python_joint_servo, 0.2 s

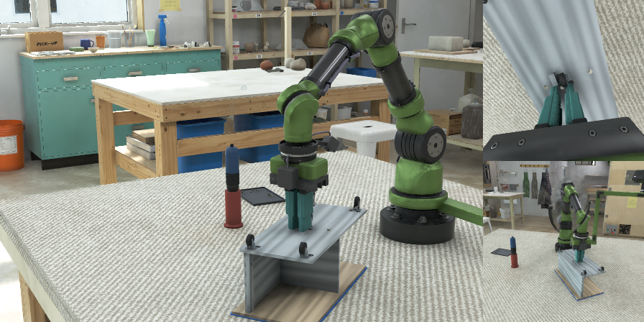R joints -7 29 17 90 -32 77 -20, 421 143 139, -4 -3 -100, -41 91 -1, 12. Camera 1087 1149 540, -46 -85 -23, -88 48 -2
arm.servo_j([-0.117, 0.499, 0.297, 1.577, -0.551, 1.347, -0.351])
arm.gripper.move(0.012)

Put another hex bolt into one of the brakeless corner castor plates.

arm.servo_j([-0.116, 0.490, 0.298, 1.568, -0.554, 1.366, -0.362])
